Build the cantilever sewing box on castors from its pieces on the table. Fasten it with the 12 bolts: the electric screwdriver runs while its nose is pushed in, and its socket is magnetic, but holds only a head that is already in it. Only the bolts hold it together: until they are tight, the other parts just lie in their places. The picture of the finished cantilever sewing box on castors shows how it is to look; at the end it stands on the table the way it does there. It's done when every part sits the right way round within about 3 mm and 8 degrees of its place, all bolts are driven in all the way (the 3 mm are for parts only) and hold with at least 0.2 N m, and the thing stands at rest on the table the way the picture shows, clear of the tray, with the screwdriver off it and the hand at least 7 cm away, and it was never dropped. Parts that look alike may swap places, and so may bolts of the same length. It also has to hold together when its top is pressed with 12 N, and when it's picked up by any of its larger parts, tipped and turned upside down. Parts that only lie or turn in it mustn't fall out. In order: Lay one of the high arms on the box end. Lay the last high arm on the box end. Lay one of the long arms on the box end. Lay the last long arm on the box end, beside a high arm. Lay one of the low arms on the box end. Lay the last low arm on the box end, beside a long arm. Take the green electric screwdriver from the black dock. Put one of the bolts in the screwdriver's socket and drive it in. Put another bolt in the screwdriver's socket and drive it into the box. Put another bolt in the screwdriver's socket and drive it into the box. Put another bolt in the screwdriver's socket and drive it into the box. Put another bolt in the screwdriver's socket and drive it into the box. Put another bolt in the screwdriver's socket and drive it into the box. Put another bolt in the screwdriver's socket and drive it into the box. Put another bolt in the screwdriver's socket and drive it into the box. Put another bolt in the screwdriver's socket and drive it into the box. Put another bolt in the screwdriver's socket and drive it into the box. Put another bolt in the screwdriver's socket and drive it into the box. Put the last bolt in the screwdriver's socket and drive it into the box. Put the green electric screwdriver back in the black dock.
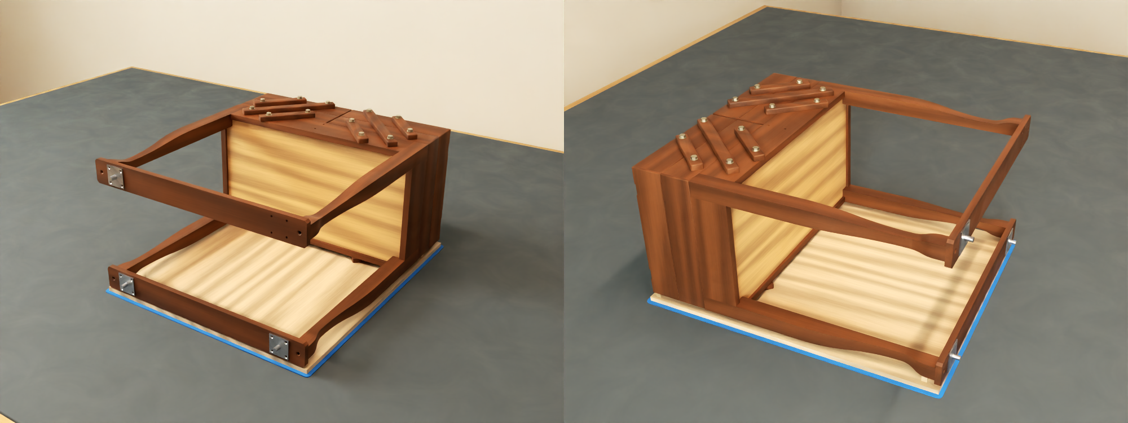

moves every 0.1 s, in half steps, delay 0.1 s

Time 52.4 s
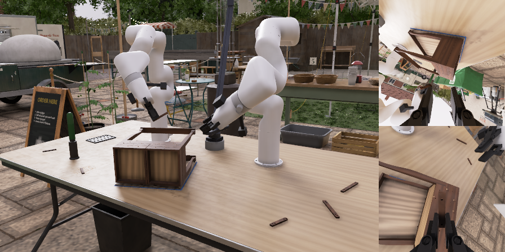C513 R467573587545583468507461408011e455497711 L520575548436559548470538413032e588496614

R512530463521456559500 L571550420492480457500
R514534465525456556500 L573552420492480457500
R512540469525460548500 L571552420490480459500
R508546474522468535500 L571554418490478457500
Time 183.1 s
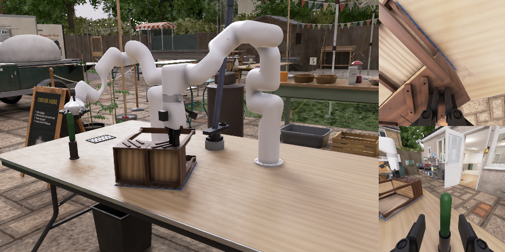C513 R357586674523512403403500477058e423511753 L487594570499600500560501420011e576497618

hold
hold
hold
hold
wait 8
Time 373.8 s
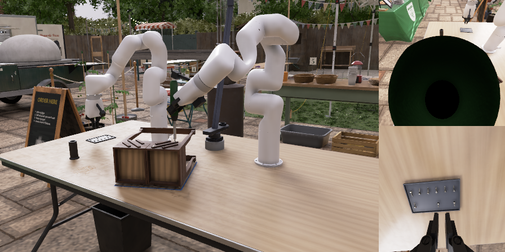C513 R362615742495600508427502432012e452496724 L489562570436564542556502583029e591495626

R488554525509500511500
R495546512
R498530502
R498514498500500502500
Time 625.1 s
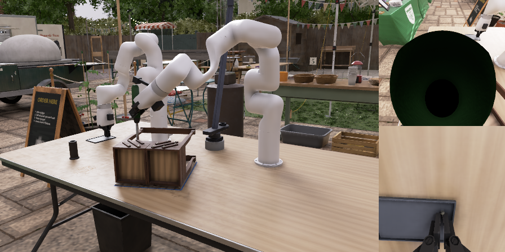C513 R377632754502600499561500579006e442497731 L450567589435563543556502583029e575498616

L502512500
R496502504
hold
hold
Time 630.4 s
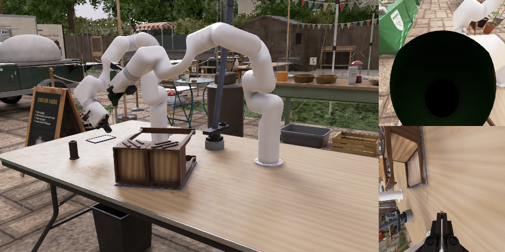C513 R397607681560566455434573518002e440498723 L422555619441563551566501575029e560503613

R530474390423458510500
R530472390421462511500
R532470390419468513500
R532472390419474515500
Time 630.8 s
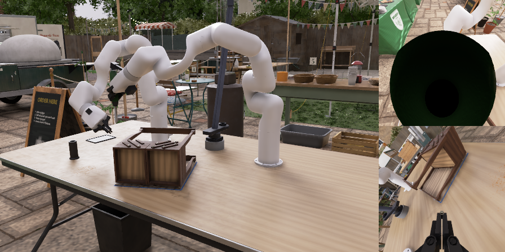C513 R404602657572544447432560458002e428502725 L422555619441563551566501575029e559503613

R532474392419478515500e431540508
R532476398425484514500
R535476408437488512500
R542480424459494510500
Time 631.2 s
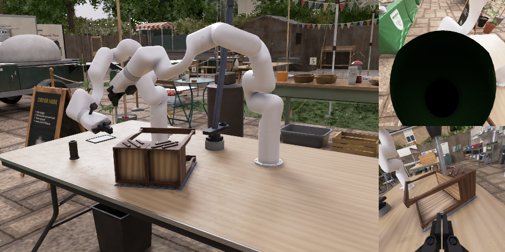C513 R410597635579520442438519424002e415509726 L423555619441563551566501575029e560503613

R543484444478498505500
R538490464
R523494479498502500500
hold
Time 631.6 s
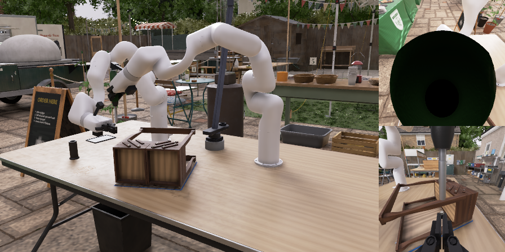C513 R418594622580512441441501419002e412512723 L422555619441563551566501575029e559503613

hold
hold
hold
R500500500
hold
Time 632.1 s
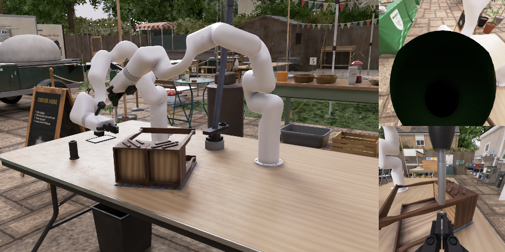C513 R420593621580512441440501420002e412511723 L422555619441563551566501575029e559503613

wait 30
L500500500
L500506500
L500514500
L502520500
L500518500
L500512500
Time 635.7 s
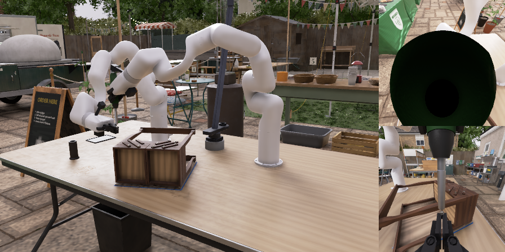C513 R420593621580512441440501420002e412511723 L423558619441563551566501575029e559504612

L500510500
hold
hold
hold
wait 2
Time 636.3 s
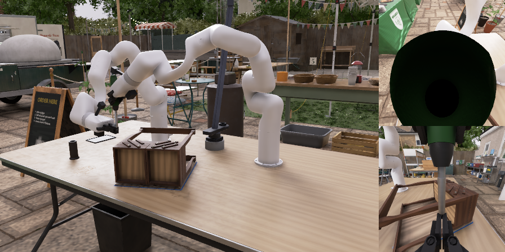C513 R420593621580512441440501420002e412511723 L423560619441563551566501575029e559504612

hold
L500502500
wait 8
L500504500
L500508502
L502512502
L500514502
L500512502
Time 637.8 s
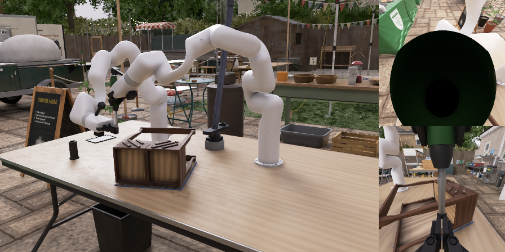C513 R420594621580512441440501420002e412511723 L423561619441563550566502575029e559504612

hold
L500506502
L498496502
L498494502
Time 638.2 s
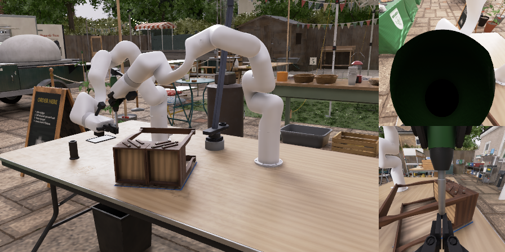C513 R420594621580512441440501420002e413511723 L423561619441563550566501575029e559504612

hold
hold
hold
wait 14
R500500500500500500514
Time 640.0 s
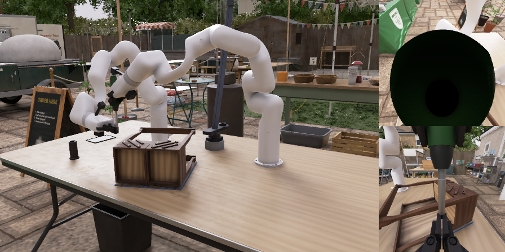C513 R420593621580512441440501420002e412511723 L422560619441563550566501575029e558504612

R500500500500500500507
hold
R502498500
R496500504 L498490498
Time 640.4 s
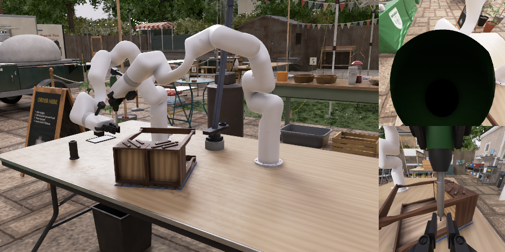C513 R420593621580512441440500420013e412511723 L422561619441563551566501575029e558504612

R487500509502500504500 L500478500
R473502518506500508500 L504470492
R454498531509500513500 L515468481
R437494544513500517500 L530478462500496500500
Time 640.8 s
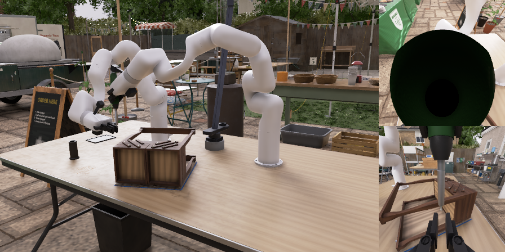C513 R416593624579516441440500420013e414510723 L423557619441563551566501575029e559504612

R423482554515500521500 L546488441500494500500
R425476556517498521500 L558496427500494500500
R429474554517500521500 L565500416500494500500
R450478541513498517500 L567500416500494500500
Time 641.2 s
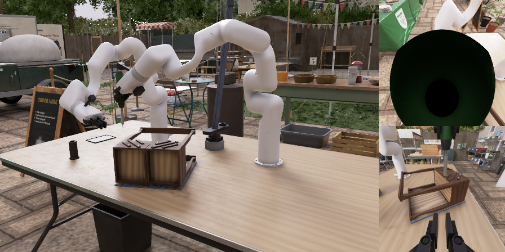C513 R402590634576532443440500420013e421505725 L431555608439563548563501578029e566501614

R462484528507498510500 L571500416500492500500
R479492517504498504500 L571500412502492500500
R494496506 L567500422502494500500
L560508427500494498500
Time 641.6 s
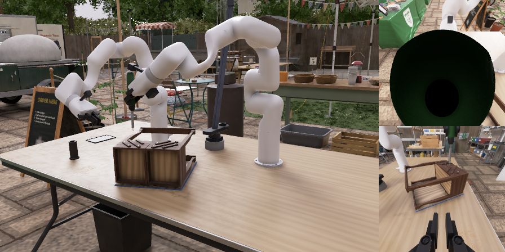C513 R394587640573541446440500420013e424504725 L447555589436562545559501581029e574498615

R500500500500500500500 L545516445500496500500
L526528467
L513530485500498500500
L504520492
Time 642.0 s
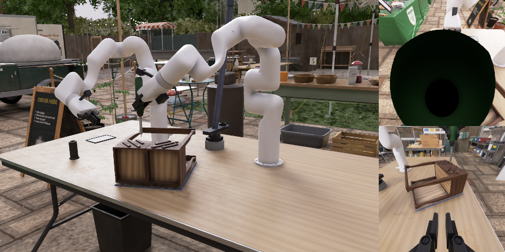C513 R394586640573542446440500420013e424504725 L455559579435562543556501583029e577497615

L502510500
L500502500
hold
hold
hold
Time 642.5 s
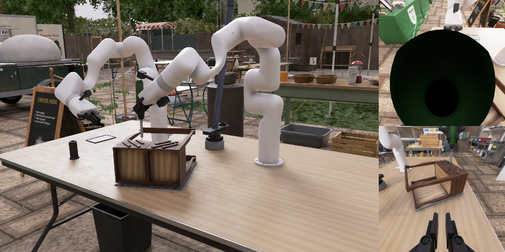C513 R394586640573542446440500420013e424504725 L456562579435563543556501583029e577497615

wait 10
L500500500
L500504500
L500508500
L500510500
L500508500
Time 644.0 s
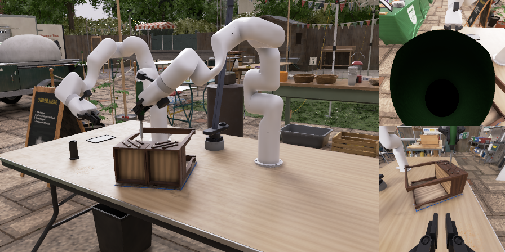C513 R394586640573542446440500420013e424504725 L456563579435563543556501583029e576498615

L500508500
L500508500
L502510502
L502512502
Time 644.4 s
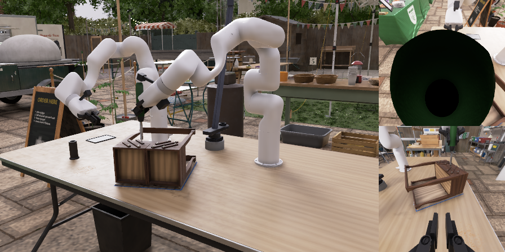C513 R394586640573542446440500420013e424504725 L455564578434562543556502583029e576498615

L502512502
hold
hold
hold
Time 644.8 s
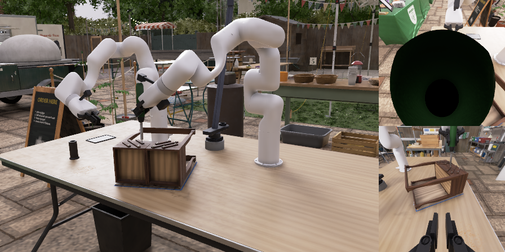C513 R394586640573542446440500420013e424504725 L456564579434563542555502583029e576498615

L502512502
hold
hold
L500510502
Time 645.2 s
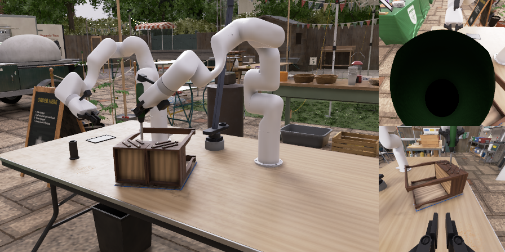C513 R394586640573542446440500420013e424504725 L456564579434562542555502583029e576498615

hold
hold
hold
hold
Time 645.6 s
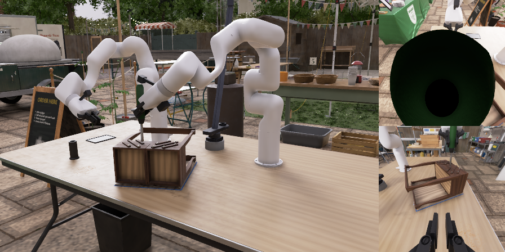C513 R394586640573542446440500420013e424504725 L456566579435563543556501583029e576498614

hold
hold
L500502500
hold
L500504500
L500506500
L500508500
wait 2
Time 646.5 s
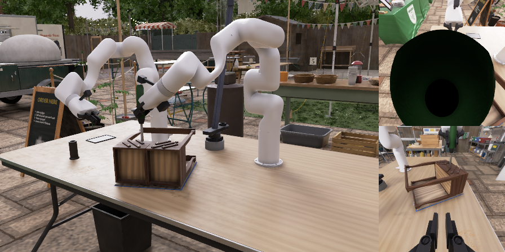C513 R394586640573542446440500420013e424504725 L456566579435563543556501583029e576498614

L500508500
hold
hold
L500508500
hold
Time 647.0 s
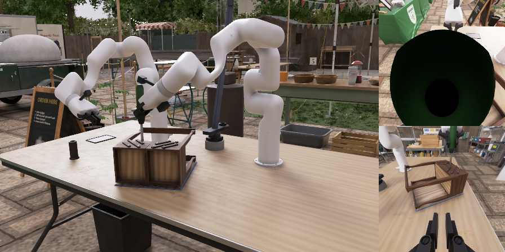C513 R394586640573542446440500420013e424504725 L456566579435563543556501583029e576498614

L500510500
hold
hold
hold
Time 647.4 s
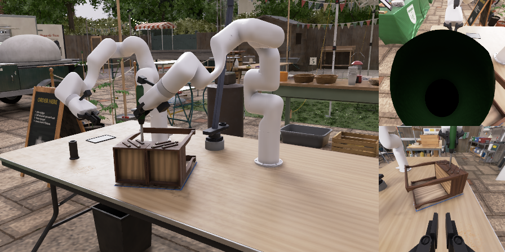C513 R394586640573542446440500420013e424504725 L456566579435563543556501583029e576498614

hold
L500510500
hold
hold
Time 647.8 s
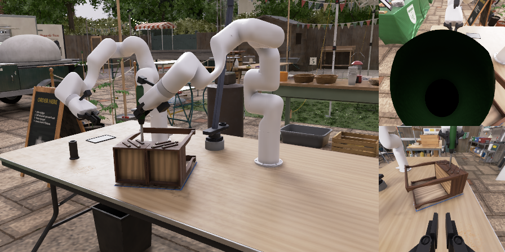C513 R394586640573542446440500420013e424504725 L456566579435563543556501583029e576498614

hold
hold
L500510500
hold
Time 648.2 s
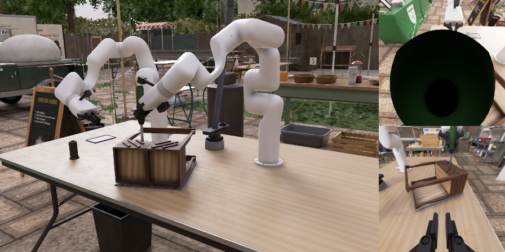C513 R394586640573542446440500420013e424504725 L456567579435563543556501583029e576498614

hold
hold
L500510500
hold
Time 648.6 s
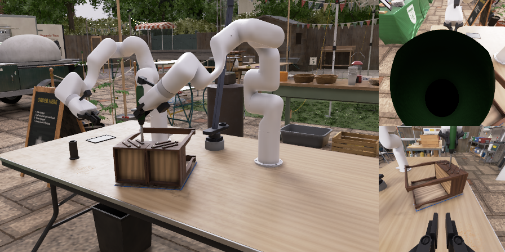C513 R394586640573542446440500420013e424504725 L456567579435563543556501583029e576498614

hold
hold
L500510500
hold
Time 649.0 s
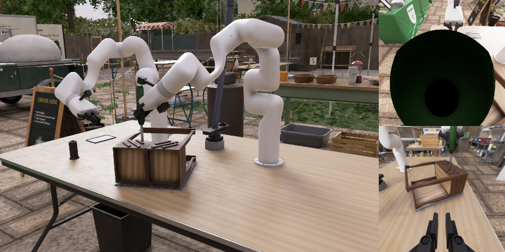C513 R394586640573542446440500420013e424504725 L456567579435563543556501583029e576498614

hold
L500510500
hold
hold
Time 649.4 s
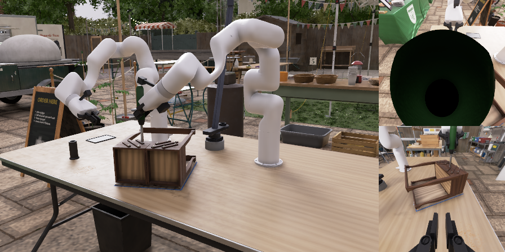C513 R394586640573542446440500420013e424504725 L456567579435563543556501583029e575498614

L500510500
hold
hold
L500510500
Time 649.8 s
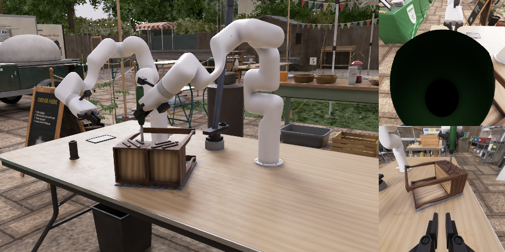C513 R394586640573542446440500420013e424504725 L456567579435563543556501583029e575498614

hold
hold
L500510500
hold
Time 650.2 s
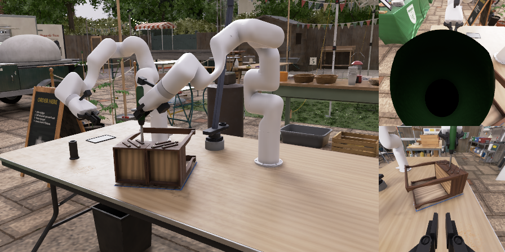C513 R394586640573542446440500420013e424504725 L456567579435563543556501583029e575498614

hold
L500510500
hold
hold
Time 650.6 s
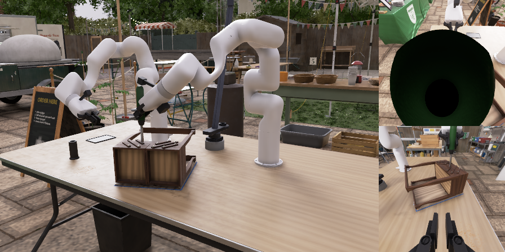C513 R394586640573542446440500420013e424504725 L456567579435563543556501583029e575498614

L500510500
hold
hold
L500510500
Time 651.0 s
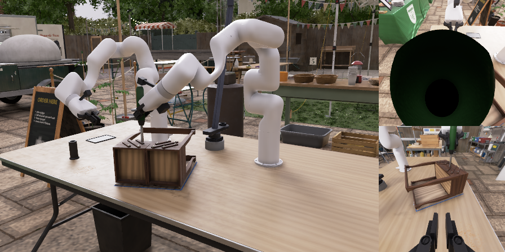C513 R394586640573542446440500420013e424504725 L456568579435563543556501583029e575498614

hold
hold
L500512500
hold
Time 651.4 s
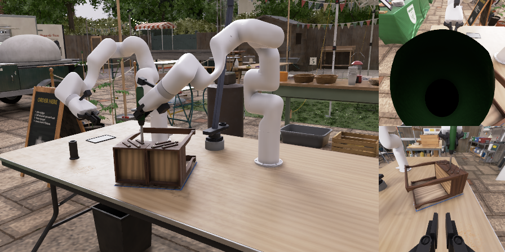C513 R394586640573542446440500420013e424504725 L456568579435562543556501583029e575498614

hold
hold
hold
hold
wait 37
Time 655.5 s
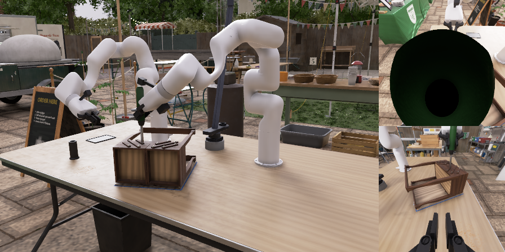C513 R394586640573542446440500420013e424504725 L456568579435563543556501583029e575498614

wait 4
R500500500500500500540 L500508500
R504492498500500500540 L502500500
R506478496498502498540 L502488502
R514454493496502494540 L500474504
R519430489492504492538 L496458506
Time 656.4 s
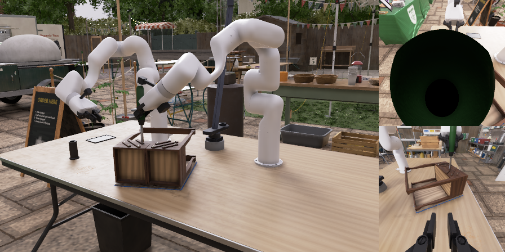C513 R395583640573540445440500420025e426503724 L456567579434562542555502583029e576498614

R527406484491504489500 L481448521502504498500
R529394482489504487500 L468460538
R531390480489504485500 L450476563500506500500
R531390478489504485500 L438472574498506502500
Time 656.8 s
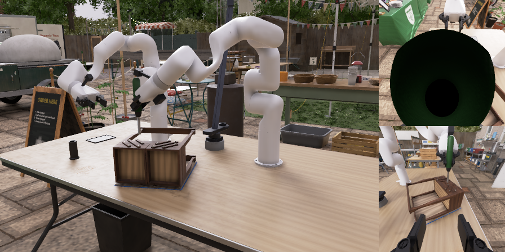C513 R401564636574531441437500422059e436499722 L451559585436563545557500582029e576498615

R529388478489504485500 L429474582500508500500
R529392482487504485500 L429478582500508500500
R525398483487504485500 L431476582500508502500
R525408485489504487500 L431474584500506502500
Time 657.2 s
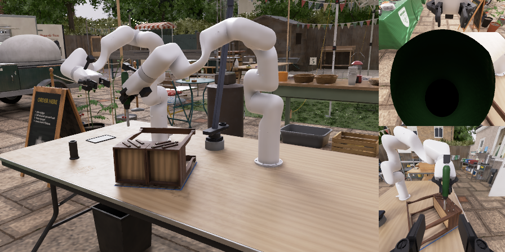C513 R407542632574520436435500424058e448496718 L437554601439563548562500578029e570499614

R519430489493502490500e533500484 L435476578500506502500
R512454493494500492500 L442480569500506502500
R506478496 L457486550
L474490533500502502500
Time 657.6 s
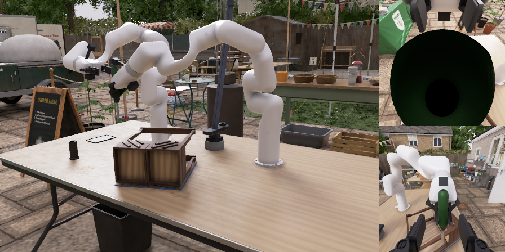C513 R410529630574512434434501425058e456496714 L424550617441563551566501575029e562502613

L485492513
hold
L500498500
hold
hold
